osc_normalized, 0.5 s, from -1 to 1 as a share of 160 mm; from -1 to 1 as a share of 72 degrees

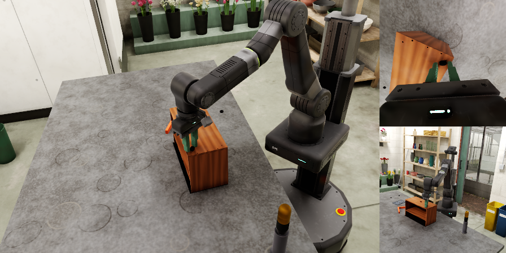R 595 -153 198, 1 -3 -100, 100 -3 1, 24. Base. Camera 1143 447 867, -55 -60 -59, -69 72 -8

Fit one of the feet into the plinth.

[-0.001, -0.032, 0.000, 0.197, -0.006, 0.001, 0.55, 0.000, 0.000, 0.000]
